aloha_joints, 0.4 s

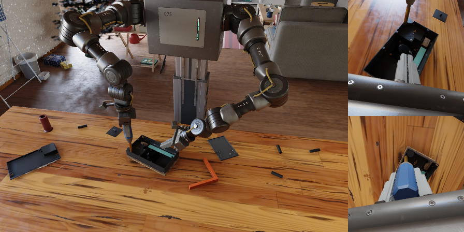R joints 98 14 -123 98 -58 3 58, 509 -141 175, 0 0 -100, -91 -41 0, 34. L joints 64 30 -105 94 -16 3 -124, 481 12 101, 7 -79 -61, -100 -8 0, 1. Torso joints 824. Base. Camera 1221 291 892, -75 -23 -62, -28 96 -2
[1.114, 0.520, -1.840, 1.633, -0.283, 0.045, -2.158, 0.01, 1.704, 0.251, -2.149, 1.710, -1.014, 0.057, 1.015, 0.31, 0.824, 0.000, 0.000, 0.000]

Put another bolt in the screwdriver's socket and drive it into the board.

[1.114, 0.518, -1.840, 1.630, -0.284, 0.047, -2.156, 0.05, 1.695, 0.249, -2.153, 1.704, -1.009, 0.049, 1.013, 0.00, 0.823, 0.000, 0.000, 0.000]
